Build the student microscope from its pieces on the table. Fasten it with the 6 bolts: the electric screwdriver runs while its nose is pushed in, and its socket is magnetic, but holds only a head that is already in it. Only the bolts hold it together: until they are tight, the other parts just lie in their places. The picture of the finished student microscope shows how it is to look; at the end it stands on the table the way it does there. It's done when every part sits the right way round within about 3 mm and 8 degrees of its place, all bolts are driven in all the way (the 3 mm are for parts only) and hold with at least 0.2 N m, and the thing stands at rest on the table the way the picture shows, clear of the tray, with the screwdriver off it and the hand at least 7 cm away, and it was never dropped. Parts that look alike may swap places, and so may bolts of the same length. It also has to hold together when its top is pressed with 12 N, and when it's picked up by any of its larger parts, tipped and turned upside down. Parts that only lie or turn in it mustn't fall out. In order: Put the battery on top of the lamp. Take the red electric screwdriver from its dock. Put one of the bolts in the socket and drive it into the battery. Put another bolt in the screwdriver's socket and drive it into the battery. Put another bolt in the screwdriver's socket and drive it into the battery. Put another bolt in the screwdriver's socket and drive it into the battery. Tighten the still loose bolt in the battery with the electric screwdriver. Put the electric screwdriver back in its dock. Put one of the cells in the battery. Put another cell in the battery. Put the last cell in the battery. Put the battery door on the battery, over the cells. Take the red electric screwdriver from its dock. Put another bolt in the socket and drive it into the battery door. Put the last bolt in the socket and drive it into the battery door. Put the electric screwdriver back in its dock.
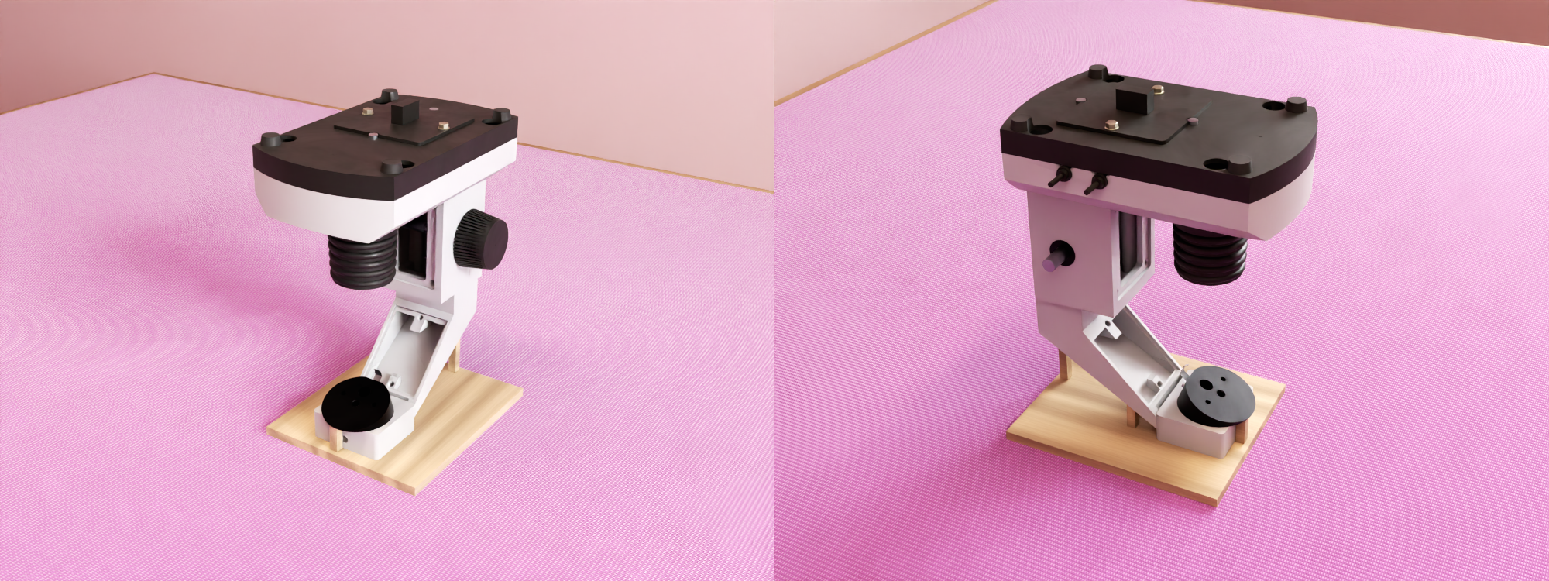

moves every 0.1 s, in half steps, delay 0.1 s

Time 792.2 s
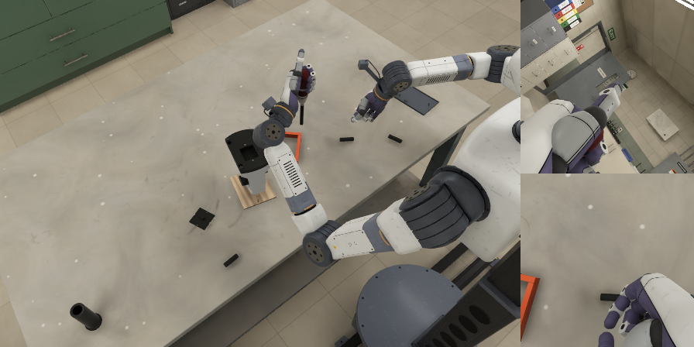C555 R567760485443572461526561575000t517537607i519557608m507543573r490540565l479540558e671711492 L533686461594481528531515406000t568406579i522461576m505465571r489469565l471457573e531747368

R582530571506530476500e534484504
R579528571506530476500t500499500i500501500
R577526572507532474500
R577528572506534473500
R577532572506536473500
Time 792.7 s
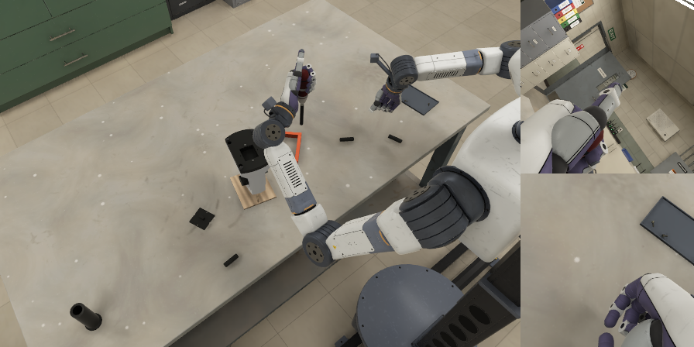C555 R586767503451585479556549567000t517536607i519558608m507544574r490540566l478539559e678708492 L533686461594481528531515406000t568406579i522461576m505465571r489469565l471457573e531748368

R577534572506538473500t500499500e507494501
R575534573507540471500
R573534577507542471500
R572536576508546470500
R571534577508550467500
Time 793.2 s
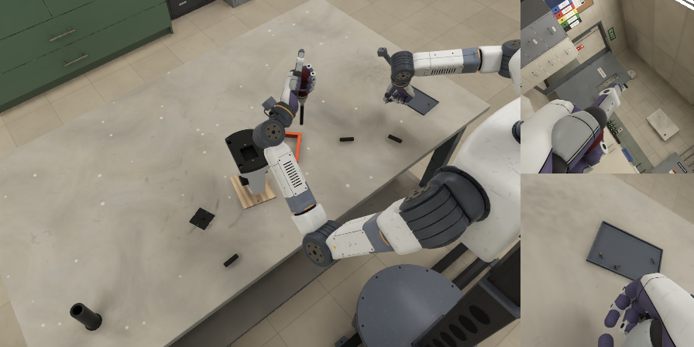C555 R605776521468595497585530544001t517535606i519558608m507544574r490540566l478539559e678708492 L533686461594481528531515406000t568406579i522461576m505465571r489469565l471457573e531748368

R563534570507552466500e452506503
R553532564505554467500 L500500500501502501500
R541530550506552470500
R530526538504550471500
R520522526503536479500 L500498500499500501500
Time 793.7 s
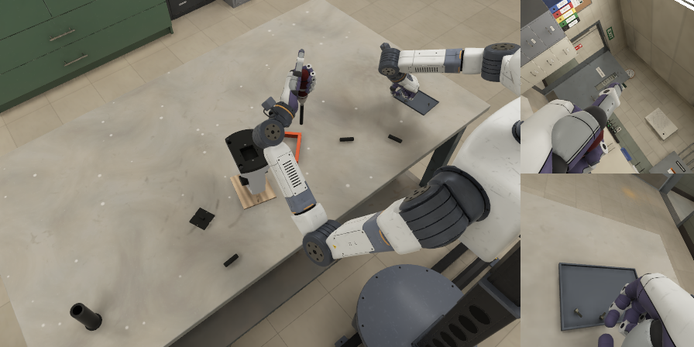C555 R619784536495599509600504504001t517535606i519558608m507544574r490540566l478539559e663711492 L533686461595481527530516406000t568406579i522461576m505465571r489469565l471457573e531747368

R515522519504522487500
R510516509503510494500
hold
R501500501
hold
